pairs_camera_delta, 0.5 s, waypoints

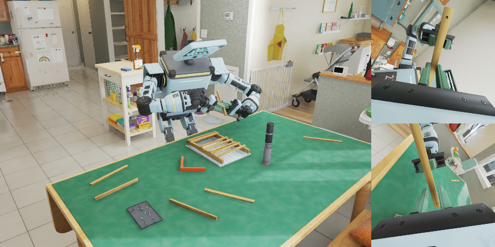R 231 -99 1869, 83 25 50, 54 -61 -58, 25. L 244 -134 1920, -83 -25 -49, 53 -62 -58, 15. Base. Camera 804, 0 -93 -37

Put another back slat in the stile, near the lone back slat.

R: position x=+3 y=+1 z=+2 | L: position x=+0 y=+0 z=+0 grip=-14
